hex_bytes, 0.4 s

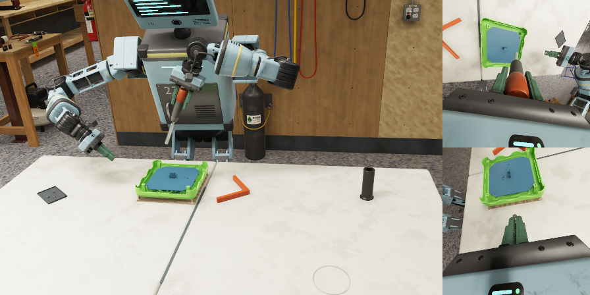R -476 732 1535, 72 68 -12, -15 -1 -99, 3. L -182 511 1481, -40 92 6, -89 -40 23, 34. Base. Camera 868, -3 42 91, 100 7 0

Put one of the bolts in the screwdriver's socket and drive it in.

800800800800800800FF9825C0AA4774382574DFEF800800800
